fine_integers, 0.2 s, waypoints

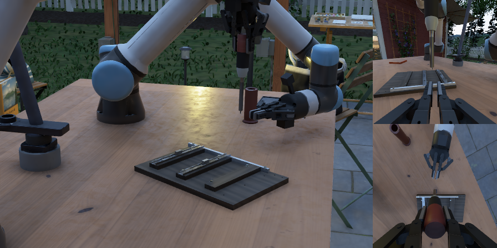R 471 191 1056, 1 2 -100, 87 -50 0, 31. L 510 250 857, -64 -77 0, -77 64 1, 8. Camera 687 -1263 1324, -23 92 -31, 97 24 0
47070,19059,105649,-27082,-15729,-322,3118,50990,25020,85722,6840,-14581,6771,801

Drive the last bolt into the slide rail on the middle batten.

43912,11066,103649,-27036,-15683,-194,996,53220,27648,85722,6883,-14590,6668,900
